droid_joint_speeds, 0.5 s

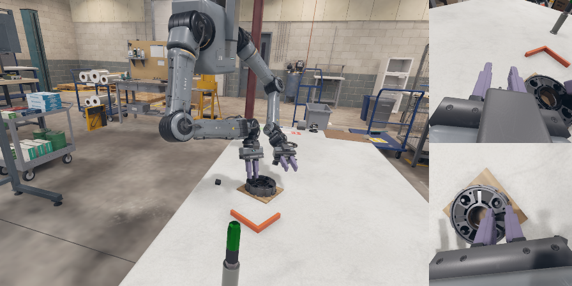R joints 6 29 -64 110 -9 -94 -59, 285 -113 80, 24 -25 -94, -73 -68 0, 19. L joints 40 33 -110 83 31 7 51, 425 -8 107, 48 -83 -27, -87 -50 -1, 31. Torso joints 556. Base. Camera 508 -1004 549, -39 85 -34, 90 43 4

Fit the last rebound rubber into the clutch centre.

[-0.25, 0.06, 0.30, 0.07, -0.02, 0.34, -0.15, 0.88, 0.00, 0.00, 0.00, 0.00, 0.00, 0.00, 0.00, 0.67, 0.000, 0.000, 0.000, 0.000]
